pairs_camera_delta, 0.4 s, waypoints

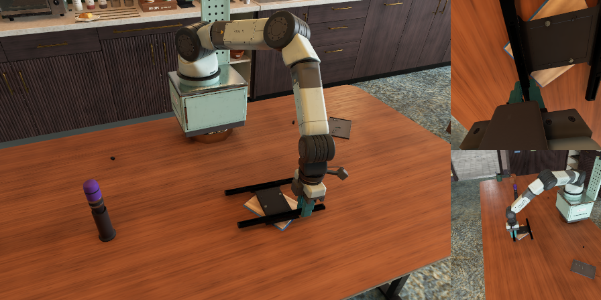R 232 175 953, 1 80 60, -26 -57 78, 18. Camera 1505, -1 -80 -59

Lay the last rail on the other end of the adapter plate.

position x=+0 y=+2 z=+1 rotation rx=+0.2 ry=+0.0 rz=+0.0 grip=-18
